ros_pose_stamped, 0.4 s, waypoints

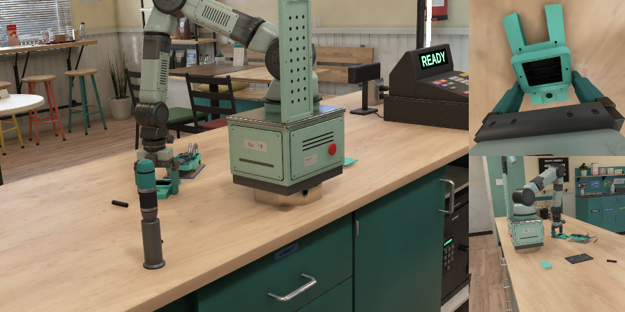R 313 208 14, 0 0 -100, -84 -54 0, 94. Camera -1038 1251 552, 68 -69 -26, -72 -69 -5
pose: {position: {x: 0.3126, y: 0.2080, z: 0.0145}, orientation: {x: -0.876, y: 0.482, z: -0.002, w: 0.002}}
gripper: {position: 0.0940}

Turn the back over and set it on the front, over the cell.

pose: {position: {x: 0.3156, y: 0.2031, z: 0.0145}, orientation: {x: -0.876, y: 0.481, z: 0.000, w: 0.003}}
